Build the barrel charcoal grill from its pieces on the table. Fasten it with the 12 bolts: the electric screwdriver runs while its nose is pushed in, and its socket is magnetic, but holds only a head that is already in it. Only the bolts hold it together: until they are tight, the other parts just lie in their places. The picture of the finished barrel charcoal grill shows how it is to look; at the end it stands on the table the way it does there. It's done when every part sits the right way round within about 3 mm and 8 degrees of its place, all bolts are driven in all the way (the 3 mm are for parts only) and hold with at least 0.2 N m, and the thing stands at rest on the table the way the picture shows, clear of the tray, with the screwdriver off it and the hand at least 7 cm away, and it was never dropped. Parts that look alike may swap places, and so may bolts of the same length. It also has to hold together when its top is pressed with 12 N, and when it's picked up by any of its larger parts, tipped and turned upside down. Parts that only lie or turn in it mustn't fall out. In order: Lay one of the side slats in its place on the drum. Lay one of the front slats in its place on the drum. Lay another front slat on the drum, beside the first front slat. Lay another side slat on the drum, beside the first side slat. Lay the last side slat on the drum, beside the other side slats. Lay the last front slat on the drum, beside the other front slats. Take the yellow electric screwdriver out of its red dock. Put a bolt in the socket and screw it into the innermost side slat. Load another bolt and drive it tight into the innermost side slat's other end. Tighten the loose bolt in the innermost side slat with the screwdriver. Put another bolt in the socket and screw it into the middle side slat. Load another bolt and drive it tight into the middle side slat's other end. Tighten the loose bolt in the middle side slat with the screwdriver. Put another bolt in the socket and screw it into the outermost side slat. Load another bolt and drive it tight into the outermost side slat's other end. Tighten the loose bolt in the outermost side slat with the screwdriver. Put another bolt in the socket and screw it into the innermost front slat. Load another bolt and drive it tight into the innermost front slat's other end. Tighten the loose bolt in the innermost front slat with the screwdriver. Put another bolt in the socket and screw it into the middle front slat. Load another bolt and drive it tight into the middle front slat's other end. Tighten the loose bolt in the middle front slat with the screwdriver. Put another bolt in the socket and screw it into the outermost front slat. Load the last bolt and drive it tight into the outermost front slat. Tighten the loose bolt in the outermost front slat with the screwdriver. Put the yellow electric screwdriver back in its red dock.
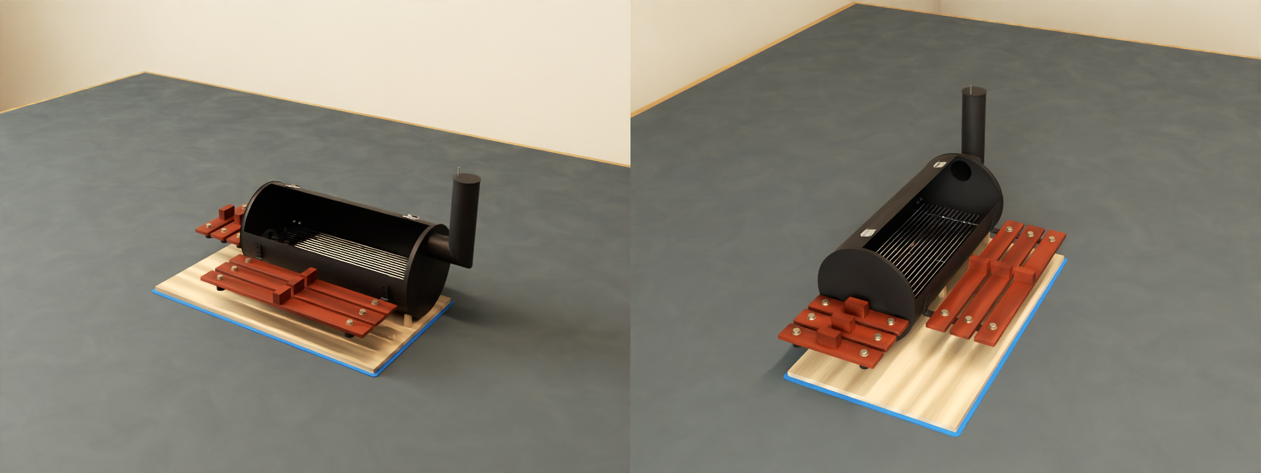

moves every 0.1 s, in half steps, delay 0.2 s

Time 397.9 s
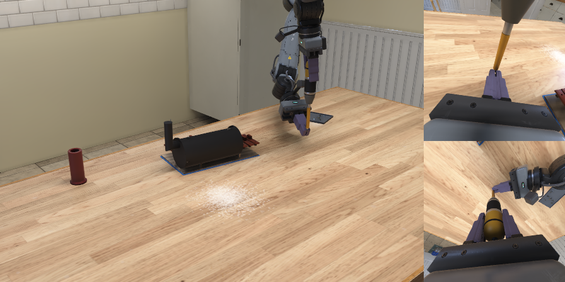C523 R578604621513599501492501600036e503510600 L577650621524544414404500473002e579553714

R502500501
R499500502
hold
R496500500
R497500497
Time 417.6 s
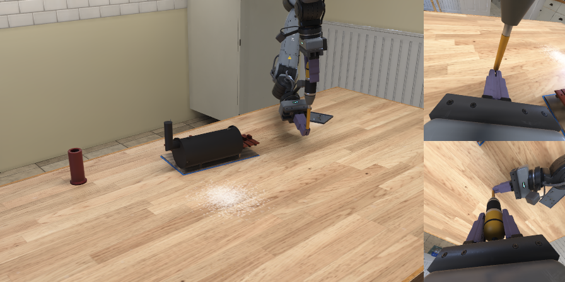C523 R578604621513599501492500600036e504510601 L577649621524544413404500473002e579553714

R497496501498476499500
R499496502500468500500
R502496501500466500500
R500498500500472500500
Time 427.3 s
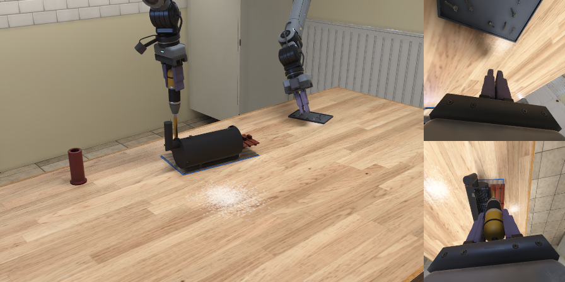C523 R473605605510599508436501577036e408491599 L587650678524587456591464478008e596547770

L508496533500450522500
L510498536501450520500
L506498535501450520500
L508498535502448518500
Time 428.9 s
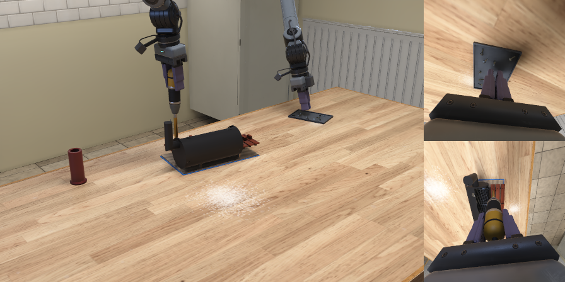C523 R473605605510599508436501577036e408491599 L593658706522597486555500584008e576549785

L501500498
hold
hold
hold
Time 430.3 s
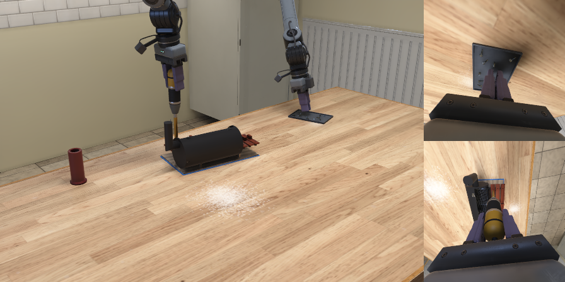C523 R473605605510599508436501577036e408491599 L593659706522597486555500584008e576549785

hold
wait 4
R500500500
R501508498
R500516496
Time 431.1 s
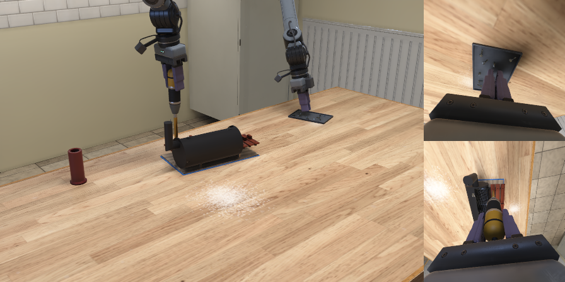C523 R473605605510599508436501577036e408491599 L593659706522597486555500584008e576549785

R500516496
R501512498
R500508500
R500506500
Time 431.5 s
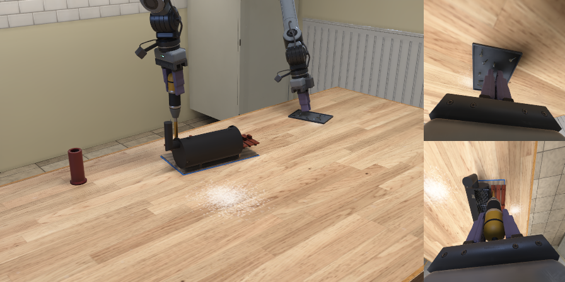C523 R473609605511599508436501577036e410492598 L593659706522597486555499584008e576549785

R500504500
R500502500
R498502499
R498502499
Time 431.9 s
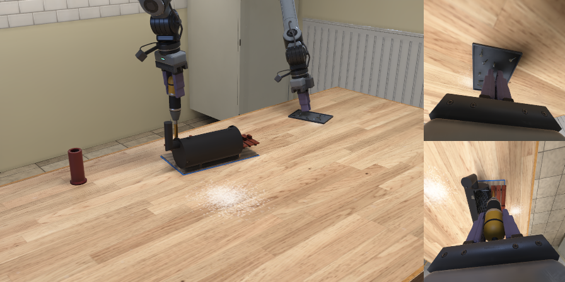C523 R473611605510599508436501577036e410493598 L593659706522597486555500584008e576549785

R500502500
hold
hold
hold
hold
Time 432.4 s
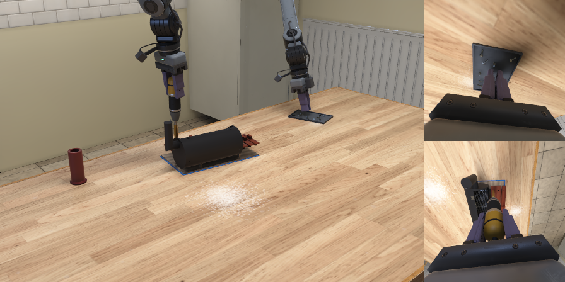C523 R473611605510599508436501577036e410493598 L593659706522597486555500584008e576549785

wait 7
R500498500
R500494500
R500492500
hold
hold
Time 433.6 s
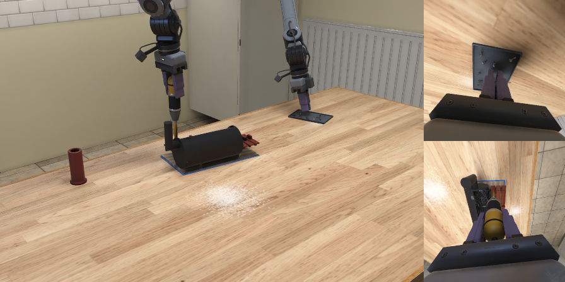C523 R473610605510599508436501577036e410493598 L593659706522597486555500584008e576549785

R500498500
R500500500
R498502499
R498502499
R500502500
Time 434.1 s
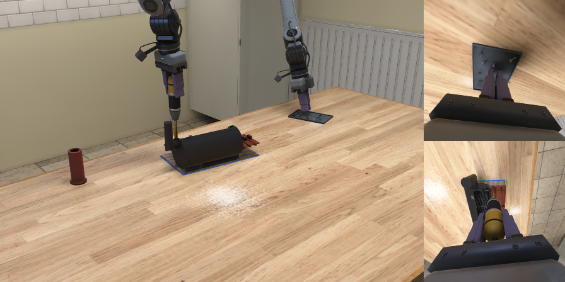C523 R473611605510599508436501577036e410493598 L593659706522597486555499584008e576549785

R500502500
hold
hold
hold
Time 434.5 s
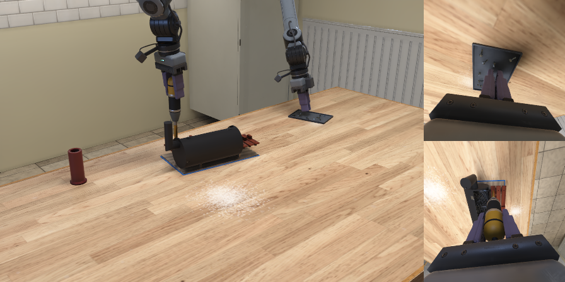C523 R473611605510599508436501577036e410493598 L593659706522597486555500584008e576549785

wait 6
R501500498
R500502500
R500502500
R500502500
hold
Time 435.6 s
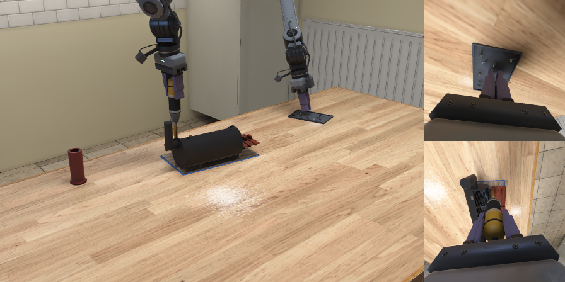C523 R473612605510599508436501577036e411494598 L593659706522597486555500584008e576549785

R500500500
hold
hold
hold
hold
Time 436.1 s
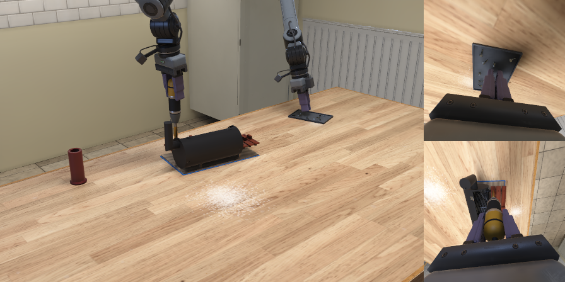C523 R473612605510599508436501577036e411494598 L593659706522597486555500584008e576549785

hold
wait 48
L498502499
R502498501 L496504499
R499498502 L495508496
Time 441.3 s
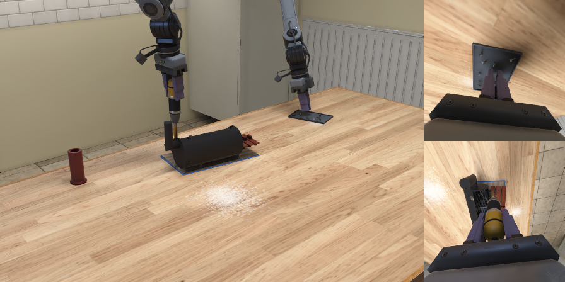C523 R473612605510599508436501577036e411494598 L593659706522597486555499584008e576549785

L495510496
R497498501 L496510499
R496498499 L497510501
R497498497 L498508499
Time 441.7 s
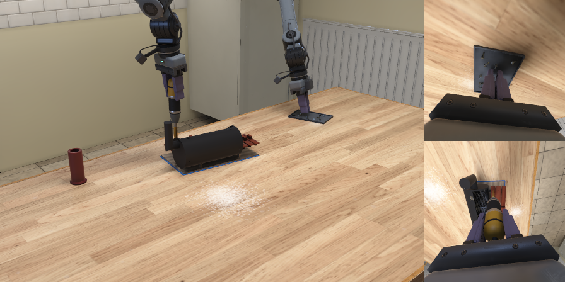C523 R473612605511599507436501577036e411494598 L592661706522597486555500584008e576550783

R500498496 L498506499500500500492
R503498497e509498493
R504498500 Le507498498
R504498501
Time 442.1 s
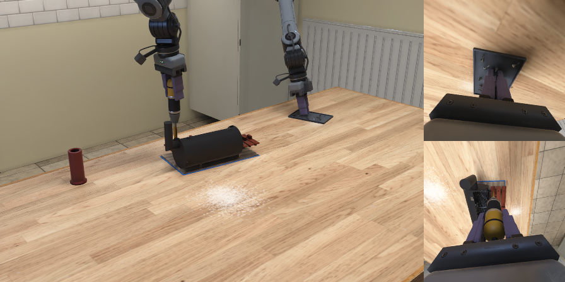C523 R473612605510599508436500577036e411494598 L592662706522597486555500584006e575550783

hold
hold
R498498499
hold
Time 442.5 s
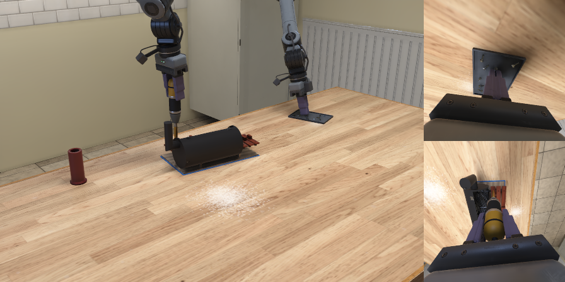C523 R473612605510599508436500577036e412493597 L592662706522597486555499584002e576550782

hold
hold
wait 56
L500494500
L500474500
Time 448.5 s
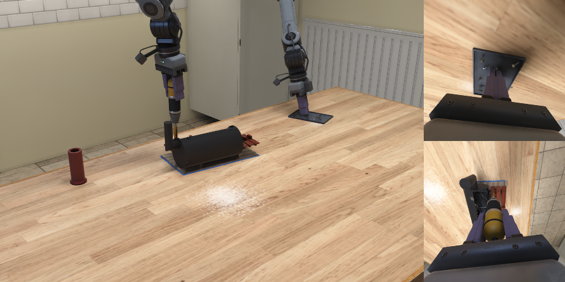C523 R473612605510599508436501577036e411493597 L592662706522597486555500584002e576550782

R500500500 L498452493497496501500
R500502500 L496436477492490503500
R500504500 L495434457486482508500
R500506500 L493452441480472514500
